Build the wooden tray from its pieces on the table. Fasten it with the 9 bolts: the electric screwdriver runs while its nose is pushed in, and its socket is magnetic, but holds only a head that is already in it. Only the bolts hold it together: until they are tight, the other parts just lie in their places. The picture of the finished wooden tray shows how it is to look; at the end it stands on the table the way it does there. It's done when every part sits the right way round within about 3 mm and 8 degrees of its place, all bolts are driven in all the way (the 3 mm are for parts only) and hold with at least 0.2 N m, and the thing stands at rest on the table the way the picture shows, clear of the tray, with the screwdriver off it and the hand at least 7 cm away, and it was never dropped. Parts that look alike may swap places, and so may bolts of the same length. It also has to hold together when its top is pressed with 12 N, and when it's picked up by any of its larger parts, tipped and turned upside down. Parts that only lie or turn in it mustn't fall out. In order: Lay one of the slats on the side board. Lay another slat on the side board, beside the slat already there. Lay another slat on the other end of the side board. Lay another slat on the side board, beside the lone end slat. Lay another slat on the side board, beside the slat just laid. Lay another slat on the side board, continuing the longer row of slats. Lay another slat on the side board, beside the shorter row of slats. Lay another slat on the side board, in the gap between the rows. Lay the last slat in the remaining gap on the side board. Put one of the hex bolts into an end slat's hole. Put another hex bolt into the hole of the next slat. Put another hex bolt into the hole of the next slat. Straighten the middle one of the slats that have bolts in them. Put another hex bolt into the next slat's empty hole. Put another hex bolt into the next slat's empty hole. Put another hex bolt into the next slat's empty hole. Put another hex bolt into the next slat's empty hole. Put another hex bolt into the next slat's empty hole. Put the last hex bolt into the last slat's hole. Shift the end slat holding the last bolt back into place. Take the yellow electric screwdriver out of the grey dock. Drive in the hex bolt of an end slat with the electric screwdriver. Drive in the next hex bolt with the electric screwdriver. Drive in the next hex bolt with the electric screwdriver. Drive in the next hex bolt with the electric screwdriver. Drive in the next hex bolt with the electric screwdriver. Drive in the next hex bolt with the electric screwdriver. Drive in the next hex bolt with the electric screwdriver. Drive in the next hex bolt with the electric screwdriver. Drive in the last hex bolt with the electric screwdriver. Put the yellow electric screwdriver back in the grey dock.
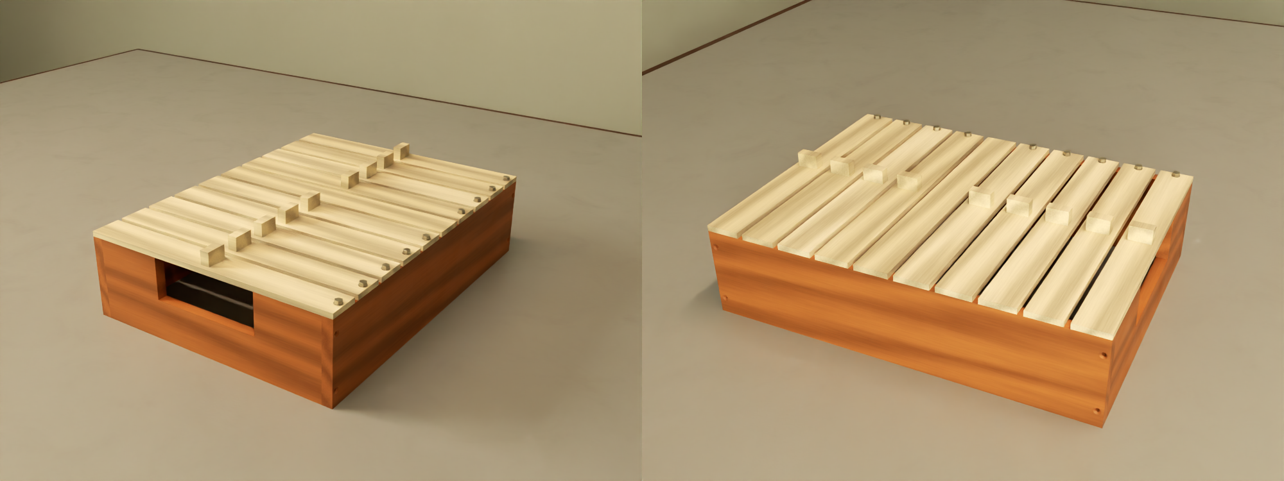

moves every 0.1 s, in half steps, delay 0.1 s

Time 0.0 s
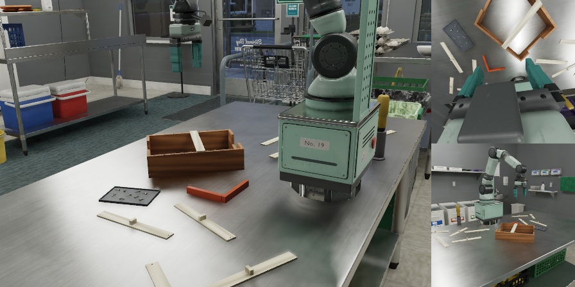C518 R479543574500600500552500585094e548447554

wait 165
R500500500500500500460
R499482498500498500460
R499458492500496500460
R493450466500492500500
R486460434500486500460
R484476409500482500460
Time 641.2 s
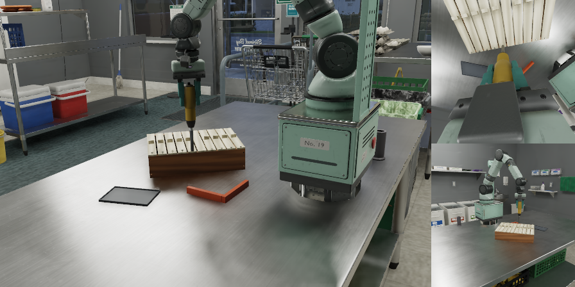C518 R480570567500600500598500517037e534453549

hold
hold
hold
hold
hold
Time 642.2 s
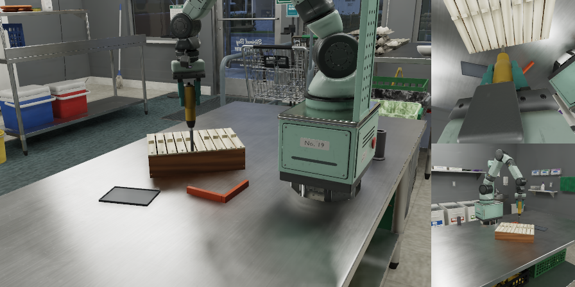C518 R480570567500600500598499517037e534453548

R477500497503500481500
R468502496504500474500
R461508495505500470500
R456510494506500467500
R460512493507500469500
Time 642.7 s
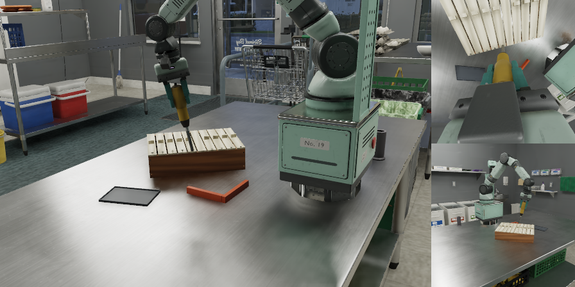C518 R472569566522598503596478517037e523461546

R465510495507500475500
R475508497504500483500
R484504498502500490500
R491496499
R496484500
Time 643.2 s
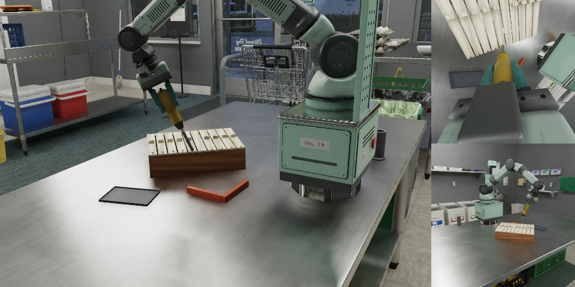C518 R465571565539592506590460516037e509475544

R501474502499500509500
R507474501497500514500
R512476504498500520500
R516480502496500526500
R520484500494500528500
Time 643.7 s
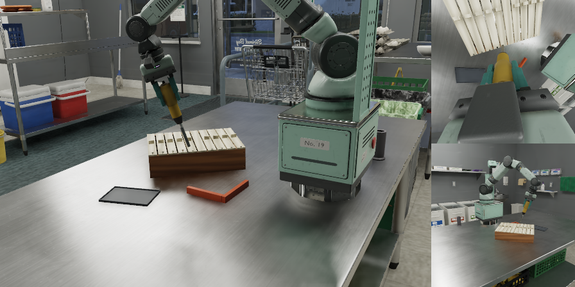C518 R466566565527596505595472516037e515468544

R520488500494500528500
R520492502494500528500
R519496503495500524500
R514498503497500519500
hold
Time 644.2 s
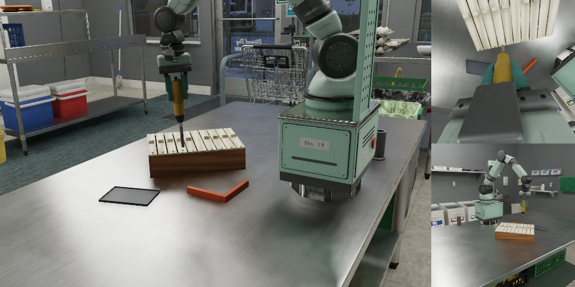C518 R472565566501600500598499517037e532455547

R502498499
hold
hold
hold
hold
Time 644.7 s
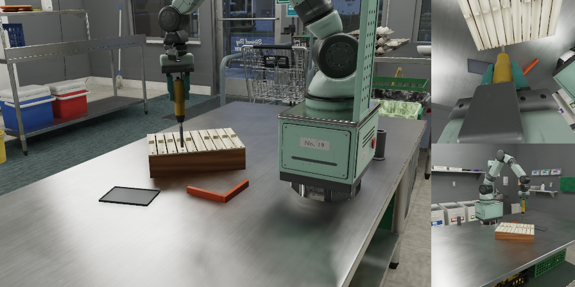C518 R472565566501600500599499517037e532454547

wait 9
R500502500
R502508499
R502510499
R500508500
R500508500
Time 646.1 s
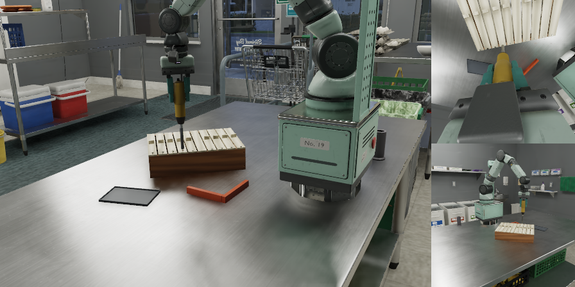C518 R472567566501600500599499517037e531455547

R502508499
R504510500
R504512500
R504512500
hold
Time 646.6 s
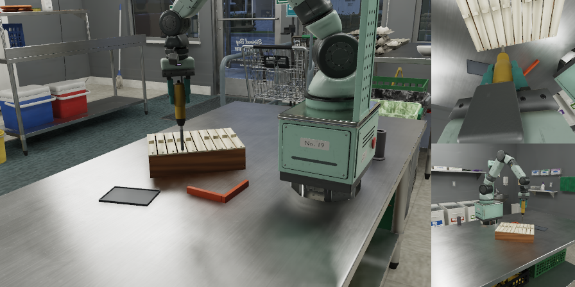C518 R472568566500600500599500517037e531455547

hold
R502506499
hold
hold
hold
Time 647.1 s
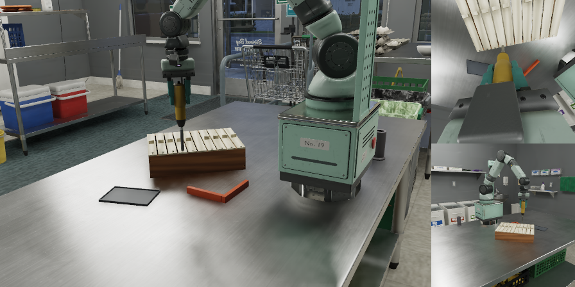C518 R472568566500600500599500517037e531455547

hold
hold
hold
hold
hold
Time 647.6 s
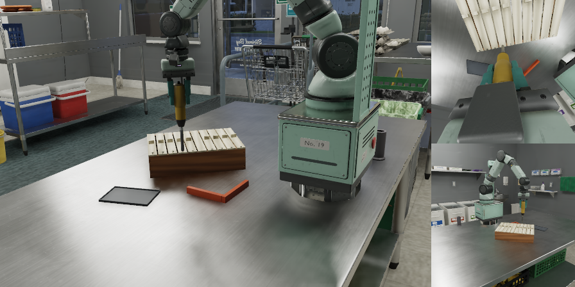C518 R472568566500600500599500517037e531455547

hold
hold
hold
hold
hold
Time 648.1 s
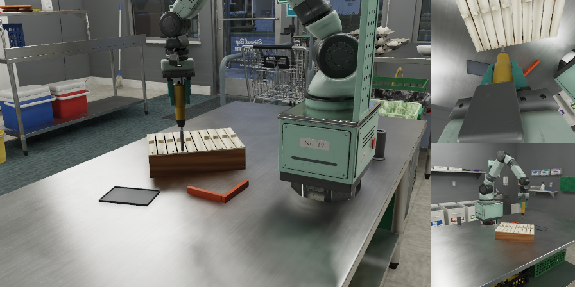C518 R472568566500600500599500517037e530455547

hold
hold
hold
R502506499
hold
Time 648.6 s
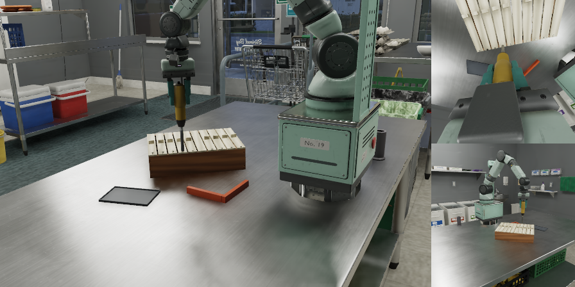C518 R472568566500600500599500517037e530455547

R503508501
hold
hold
R502506499
hold
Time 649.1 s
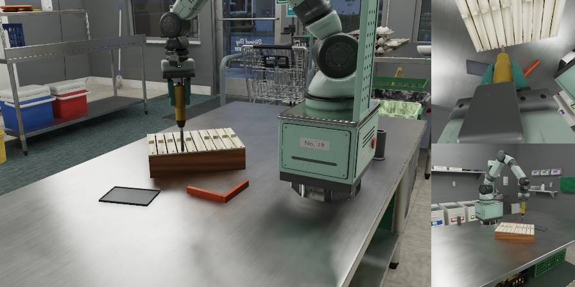C518 R472569566500600500599500517037e530455548

hold
R502508499
hold
hold
hold
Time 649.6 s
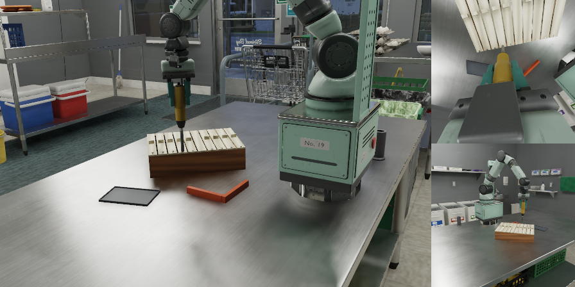C518 R472569566500600500599500517037e530456547

hold
hold
R503508501
hold
hold
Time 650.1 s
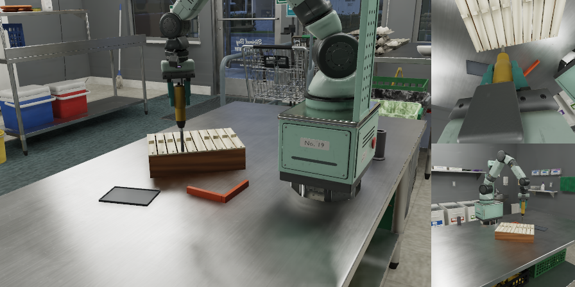C518 R472569566500600500599500517037e530456548

R502506499
hold
hold
R503508501
hold
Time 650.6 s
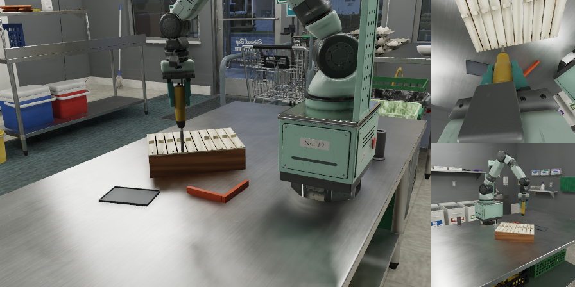C518 R472569566500600500598500518037e530456548

hold
R502506499
hold
R502508499
hold
hold
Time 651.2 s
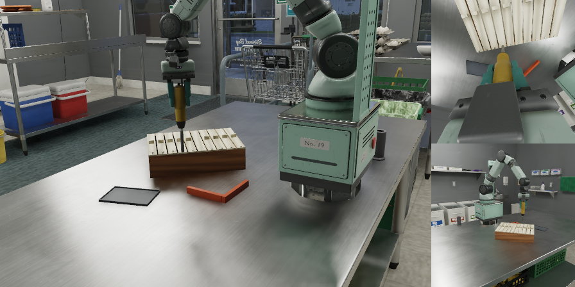C518 R472570566500600500599500517037e530456548

hold
hold
hold
hold
hold
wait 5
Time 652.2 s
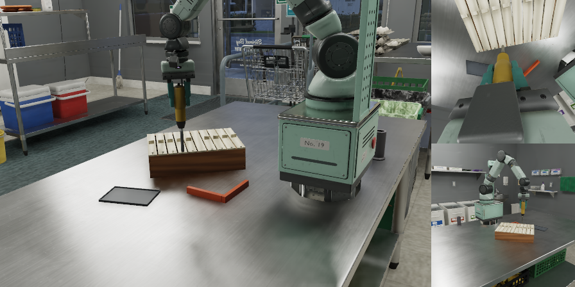C518 R472570566500600500599500517037e530456548

hold
hold
hold
hold
hold
hold
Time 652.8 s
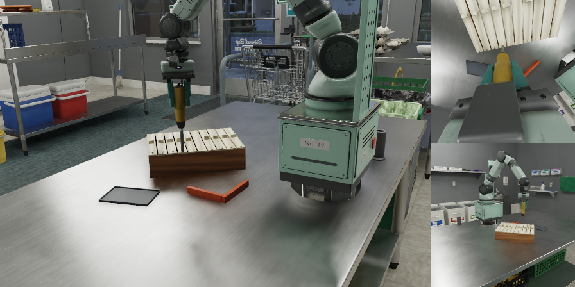C518 R472570566500600500599500517037e530456548

hold
hold
hold
hold
hold
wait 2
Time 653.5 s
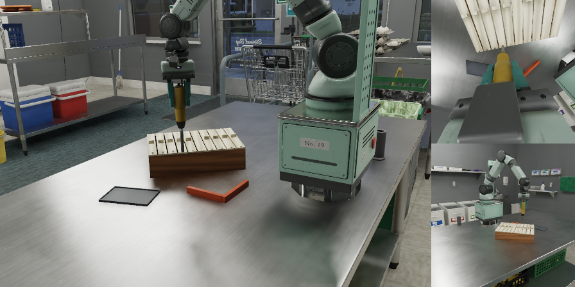C518 R472570566500600500599500517037e530456548

R502506499
R495502498501500493500
R484498498503500486500
R474502496504500479500
R465508493504500474500
R458510492506500467500
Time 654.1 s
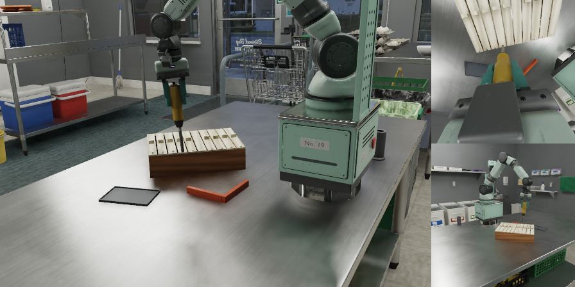C518 R468569565512599502598488517037e521462545

R456512494506500467500
R463512494506500472500
R469510493504500479500
R479506496503500486500
R486502497501500493500
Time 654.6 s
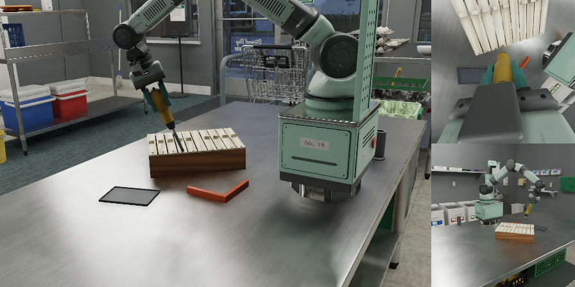C518 R458571563538592506591462516037e506479544

R493490499
R498478501500500504500
R503472503498500512500
R509474505498500516500
R516478502497500523500
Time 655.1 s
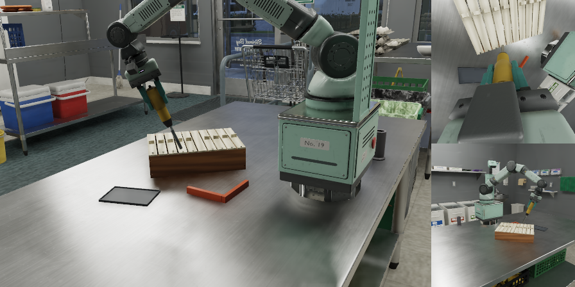C518 R457568564534594506592465516037e510474544

R520482502494500528500
R520486502494500528500
R520488502494500528500
R520492502496500526500
R519496503497500523500
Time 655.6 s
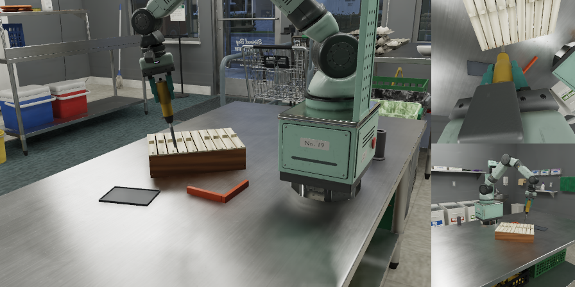C518 R463564564509600502598491517037e524460546

R511500500497500514500
hold
hold
hold
hold
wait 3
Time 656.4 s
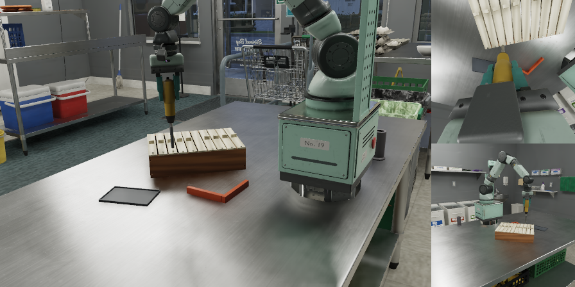C518 R465564564501600500599499517037e528457546

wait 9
R502502499
R502508499
R501510497
R500510500
R500508500
R502506499
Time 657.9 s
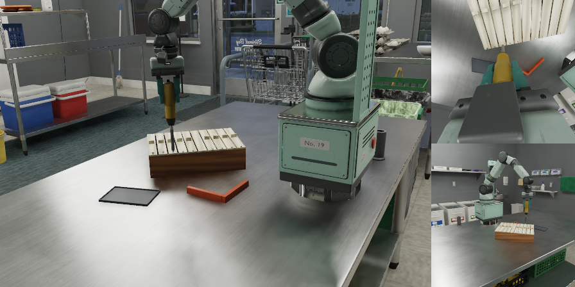C518 R465567564501600500599499517037e527458546

R502508499
R502512499
hold
hold
hold
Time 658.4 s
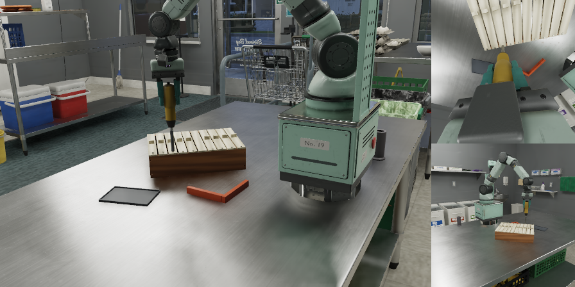C518 R465568564500600501599500517037e526458546

hold
hold
hold
hold
hold
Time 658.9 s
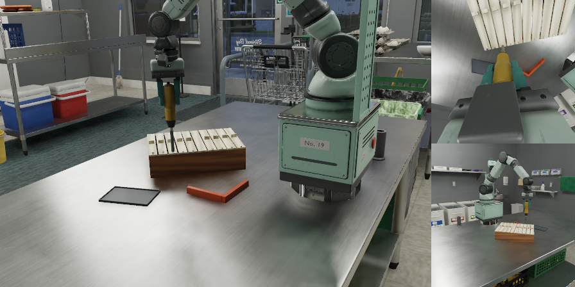C518 R465568564500600501599500517037e526458546

hold
hold
hold
hold
hold
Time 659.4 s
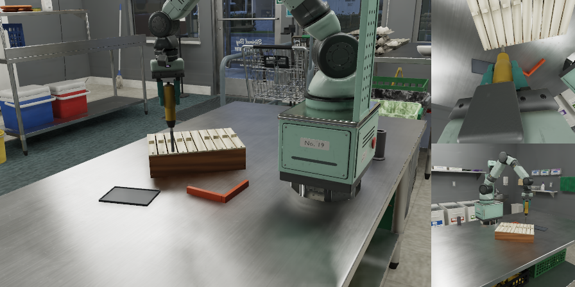C518 R465568564500600501599500517037e526458546

hold
hold
hold
hold
hold
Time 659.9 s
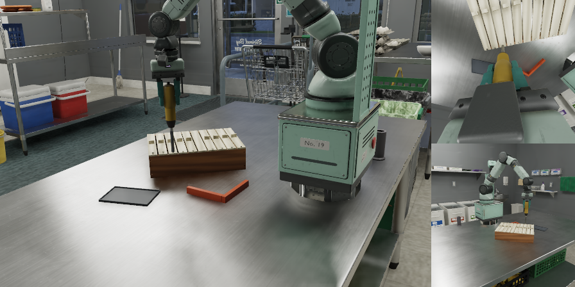C518 R465568564500600501599500517037e526458546

hold
hold
hold
R502506499
hold
R502508499
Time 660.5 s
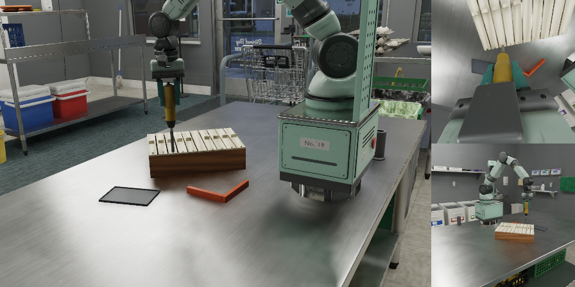C518 R465568564500600501599500517037e526458546

hold
hold
hold
R502508499
hold
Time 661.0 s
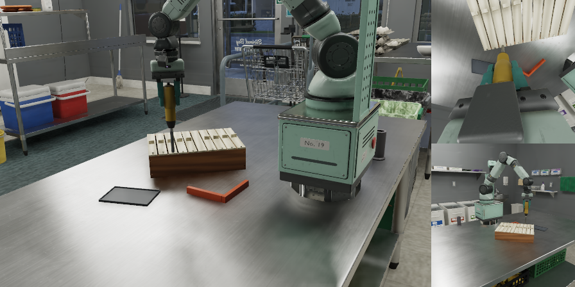C518 R465569564500600501599500517037e526459546

hold
hold
R504508498
hold
hold
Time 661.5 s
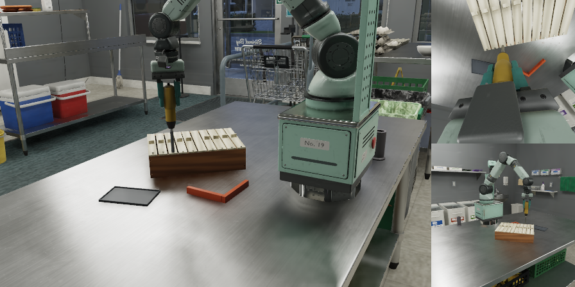C518 R465569564500600501599500517037e526459546

hold
R502508499
hold
hold
hold
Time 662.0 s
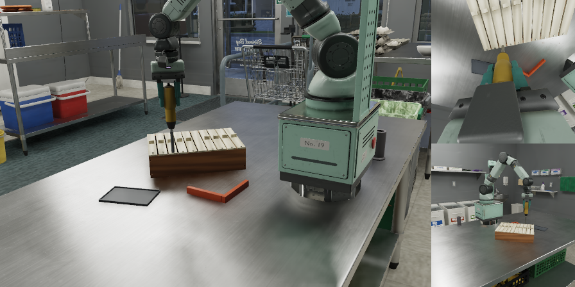C518 R465569564500600501599500517037e526459546

R502508499
hold
hold
hold
R502508499
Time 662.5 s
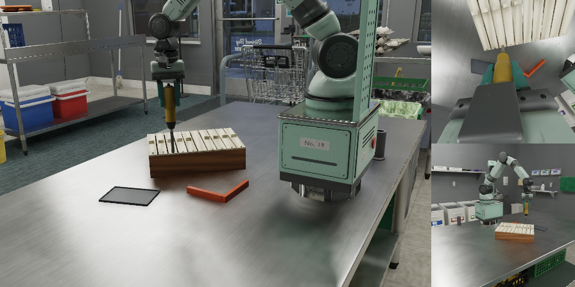C518 R465569564500600501598500518037e526459547

hold
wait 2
R504508498
hold
hold
R502508499
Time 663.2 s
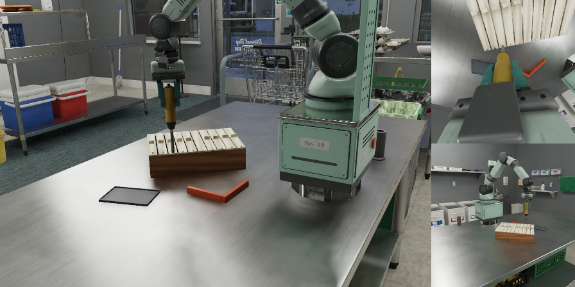C518 R465569564500600501598500517037e526459546

hold
hold
hold
hold
hold
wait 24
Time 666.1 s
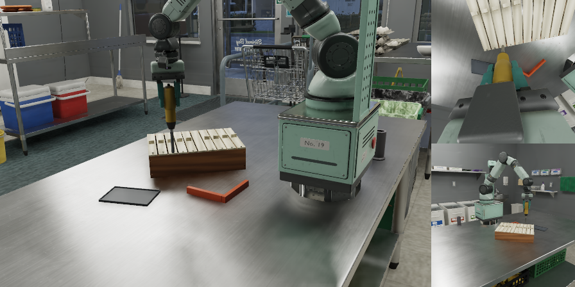C518 R465569564500600501599500517037e525459547

hold
hold
hold
hold
hold
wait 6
